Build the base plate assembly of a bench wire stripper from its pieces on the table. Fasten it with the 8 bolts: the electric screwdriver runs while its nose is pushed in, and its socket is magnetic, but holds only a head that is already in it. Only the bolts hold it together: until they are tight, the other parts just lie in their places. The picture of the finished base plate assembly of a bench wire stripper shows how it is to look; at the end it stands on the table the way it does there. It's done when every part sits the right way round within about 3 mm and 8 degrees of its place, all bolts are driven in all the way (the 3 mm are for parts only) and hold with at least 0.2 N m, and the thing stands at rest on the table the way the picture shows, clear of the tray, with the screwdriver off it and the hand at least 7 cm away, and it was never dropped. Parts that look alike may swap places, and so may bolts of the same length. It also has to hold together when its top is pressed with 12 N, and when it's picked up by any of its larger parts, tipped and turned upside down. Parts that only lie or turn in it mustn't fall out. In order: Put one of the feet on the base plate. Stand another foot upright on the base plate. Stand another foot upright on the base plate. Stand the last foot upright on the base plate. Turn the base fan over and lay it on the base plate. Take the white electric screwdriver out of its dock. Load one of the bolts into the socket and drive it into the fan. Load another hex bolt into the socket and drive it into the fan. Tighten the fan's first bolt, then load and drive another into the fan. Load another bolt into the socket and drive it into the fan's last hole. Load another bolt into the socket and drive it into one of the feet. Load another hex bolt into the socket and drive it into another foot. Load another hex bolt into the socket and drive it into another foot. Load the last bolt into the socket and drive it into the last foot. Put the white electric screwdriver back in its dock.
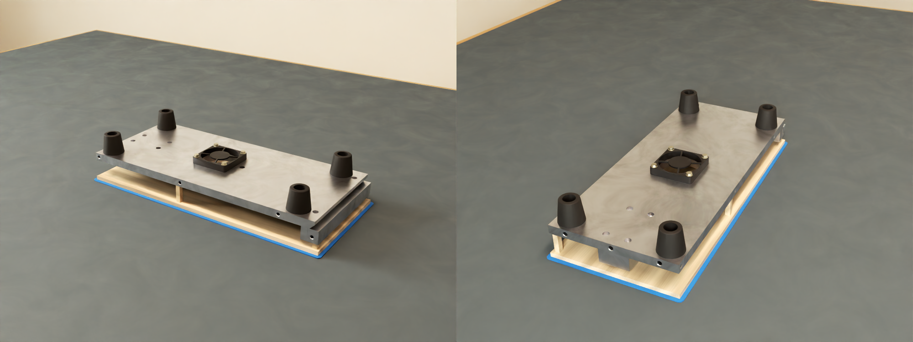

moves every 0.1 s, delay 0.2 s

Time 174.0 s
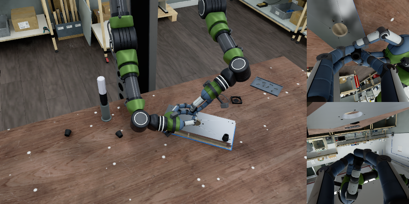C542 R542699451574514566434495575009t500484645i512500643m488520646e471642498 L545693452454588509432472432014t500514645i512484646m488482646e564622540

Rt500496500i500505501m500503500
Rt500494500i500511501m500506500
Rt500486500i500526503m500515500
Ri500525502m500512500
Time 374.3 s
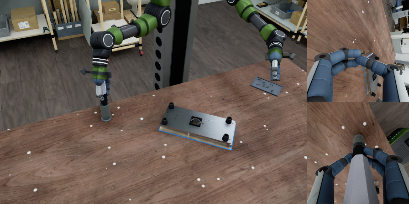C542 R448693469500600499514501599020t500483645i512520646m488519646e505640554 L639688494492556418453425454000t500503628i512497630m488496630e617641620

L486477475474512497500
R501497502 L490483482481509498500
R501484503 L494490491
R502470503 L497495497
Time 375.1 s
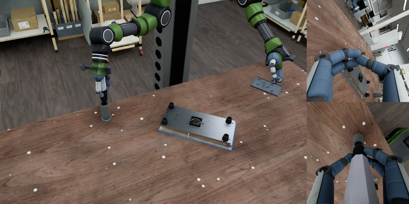C542 R449686469500600500513500599020t500483645i512520646m488519646e505640554 L632677481477521405444417495000t500503628i512497630m488496630e624635602

R507450502501498500500 Li500501500m500502499
R520456502500494499500 L500499501i500501499m500503499
R537464503500489499500 Lt500500501i500500499m500501500
R552473504500485500500
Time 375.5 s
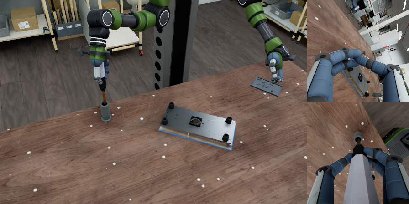C542 R450667470500600500512500599020t500483645i512520646m488519646e504639551 L632677482476521405444417495000t500504628i512497630m488496630e624635602

R561480505500482500500 Lt500498499i500502499m500503498
R565484505500481500500 Li500502499m500504498
R566484504500481499500
R567485504501481499500 Lt500500501i500500499m500501500
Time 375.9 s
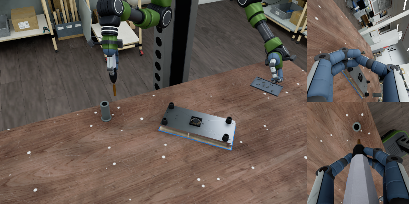C542 R466658471499600499495500600019t500483645i512520646m488519646e509641555 L632677482476521405444417495000t500503628i512497630m488496631e624635602

R568484504501481499500 Lm500501499
R569484504500481499500
R569484504500481499500 Lt500498499i500503499m500504498
R568485505500481499500 Lt500498498
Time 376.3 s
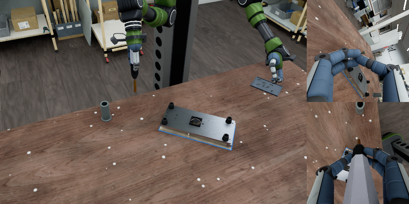C542 R489654472500600500474500597019t500483645i512520646m488519646e514642558 L632677482476521405444417495000t500504629i512496631m488496631e624635602

R567486505500481500500
R567486505500481499500
R566485505500481499500 Lt500501501i500499500m500500499
R567484505500481499500
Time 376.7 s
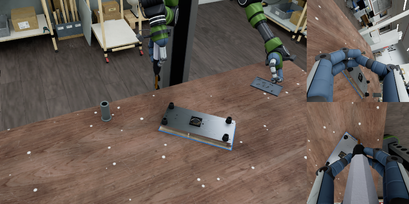C542 R511649473499600500454500589019t500483645i512520646m488519646e517642559 L632677482476521405444417495000t500504628i512497630m488497631e624635602

R567484505500481499500
R568485505500481499500 Lt500499500i500501499m500501499
R568485505500481499500 Lt500499499m500502499
R568485506500481499500
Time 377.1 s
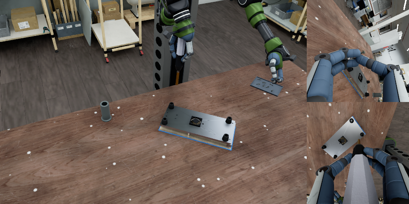C542 R533644475499600500435500576019t500483645i512520646m488519646e520642556 L632677482476521405444417495000t500504629i512496631m488496631e624635603

R568484507500481499500 Lt500497498i500503498m500505498
R568484507500481499500
R568485505500481499500 Lm500504499
R567485504500481499500 Lt500501501i500500499m500500499
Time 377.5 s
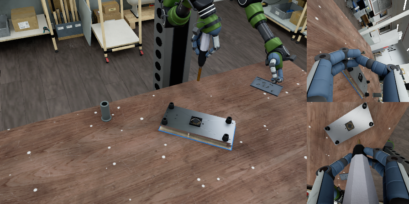C542 R556640477499600500420499561019t500483645i512520646m488519646e526640550 L632677482477521405444417495000t500504628i512497630m488497631e624635603

R567485504500481499500
R567485504500480499500 Lm500500499
R568485504500481500500 Lt500497499i500503499m500504499
R568485504500481500500
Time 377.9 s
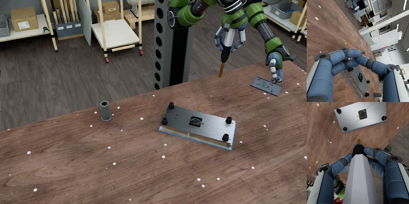C542 R578635478500600500409500542019t500483645i512520646m488519646e535637542 L632677482477521405444417495000t500504629i512496630m488496631e624635603

R567485504500481499500
R566485504500481499500 Lt500502501i500499500m500499500
R566485505500481499500
R566485505500481499500
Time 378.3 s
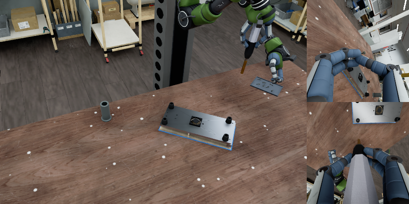C542 R601631479499600500402499520019t500483645i512520646m488519646e547631535 L632677482476521405444417495000t500503629i512497631m488497631e624635603

R566485505500481499500 Lt500499500i500501499m500501499
R560485504500483499500 Lt500498499m500502498
R550487503500486499500
R536490502500490499500 Lt500496498i500504498m500505498
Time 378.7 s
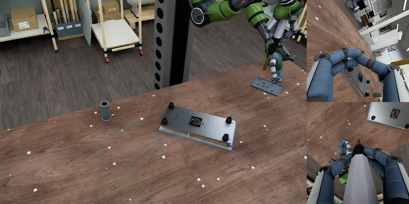C542 R623627481499600500400499499019t500483645i512520646m488519646e560623530 L632677482476521405444417495000t500504629i512496631m488496631e624635603

R520493501
Lt500497499
Lt500502501i500499500m500499500
hold
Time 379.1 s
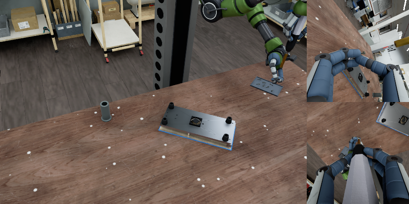C542 R635624481499600501401499488019t500483645i512520646m488519646e566618528 L633677482476521405444417495000t500503629i512497631m488497631e624635603

hold
Lt500500499i500501499m500501499
Lt500499499m500502499
Lt500498499i500502499
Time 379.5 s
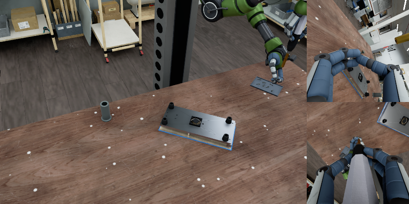C542 R635624481500600500401500487019t500483645i512520646m488519646e566618528 L632677482476521405444417495000t500505629i512496631m488496631e624635603

Lt500498499i500502499m500503498
Lt500494497i500505497m500506497
Lt500497499i500503498m500504498
Lt500501501i500500499m500500499
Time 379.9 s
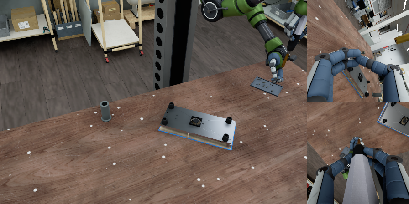C542 R635624481500600500401500487019t500483645i512520646m488519646e566618528 L632677482476521405444417495000t500504628i512497631m488496631e624635603

Li500499500m500499500
hold
Lt500497498i500503498m500505498
Lt500499500i500502499m500502499
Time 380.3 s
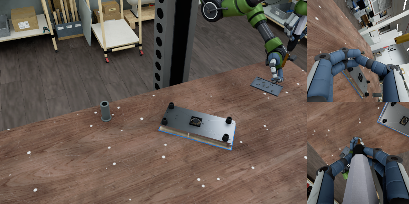C542 R635624481500600500401500487019t500483645i512520646m488519646e566618528 L632677482476521405444417495000t500504629i512496631m488496631e624635603

Lt500497498i500504498m500504498
Lt500497499
hold
Lt500501501i500500499m500500499
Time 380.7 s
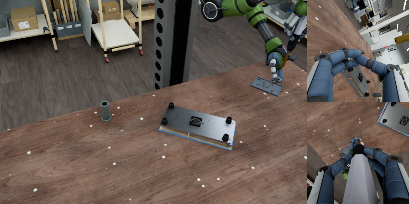C542 R635624481500600500401500487019t500483645i512520646m488519646e566618528 L632677482476521405444417495000t500503628i512497631m488497631e624635603

Lt500502501i500499500m500499500
hold
Lt500498499i500503499m500504499
Lt500499500i500501499m500501499
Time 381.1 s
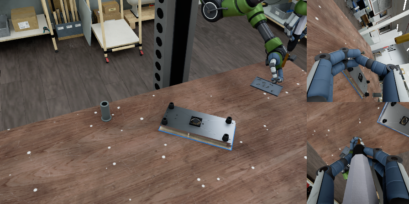C542 R635624481500600500401500487019t500483645i512520646m488519646e566618528 L632677482476521405444417495000t500504629i512496631m488496631e624635603

Lt500498499i500503499m500503499
Li500502499
hold
Lt500501501i500499500m500500499
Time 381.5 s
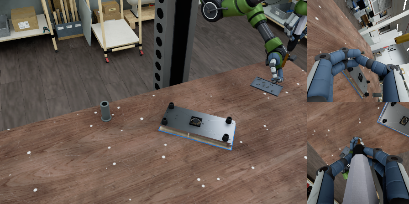C542 R635624481500600500401500487019t500483645i512520646m488519646e566618528 L632677482476521405444417495000t500504629i512497631m488496631e624635603

hold
Lt500499500i500501499m500503499
Lt500501500i500500499m500500499
hold
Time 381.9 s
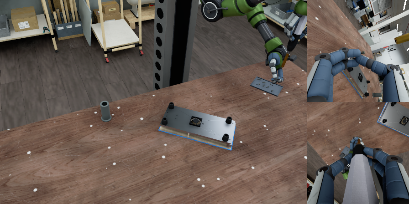C542 R635624481500600500401500487019t500483645i512520646m488519646e566618528 L632677482476521405444417495000t500504629i512496631m488496631e624635603

Lt500498499i500502499m500503499
Lt500499500i500501499m500501499
Lt500498499i500502499m500503499
Lt500499500
